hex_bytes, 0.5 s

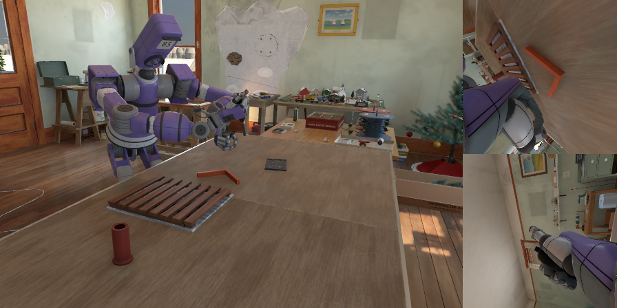R 54 136 1259, 43 -67 61, 84 3 -55, 0, tips 69 94 79, 21 35 77, 5 31 66, -11 31 66. L 27 358 1287, 81 30 -51, 59 -45 67, 0, tips 18 -41 106, 19 -53 108, 6 -45 63, -10 -43 55. Base. Camera 1237, 1 29 96, 100 -2 0

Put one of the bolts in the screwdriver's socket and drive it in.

800800800800800800FFF8008008008008008008008008008008008007669ED90F8087FD7D9FFF800800800800800800800800800800800800800800800
